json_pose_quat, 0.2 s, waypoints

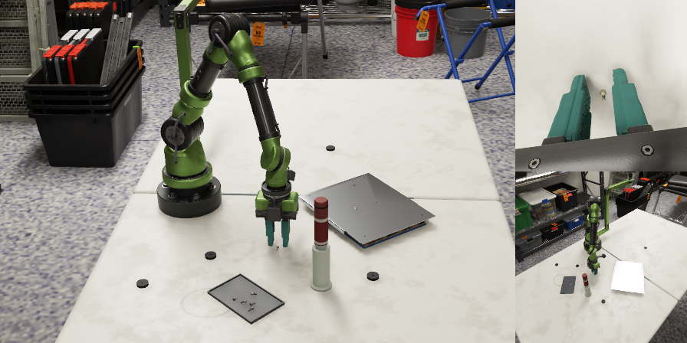R 255 -197 18, 0 0 -100, 100 -7 0, 25. Camera 422 -1718 1019, -12 87 -47, 99 11 -4
{"arm": {"position": [0.255, -0.197, 0.018], "rotation": [0.001, 0.733, 0.680, 0.001], "gripper": 0.025}}

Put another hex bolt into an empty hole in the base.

{"arm": {"position": [0.255, -0.197, 0.013], "rotation": [0.001, 0.731, 0.683, 0.001], "gripper": 0.022}}
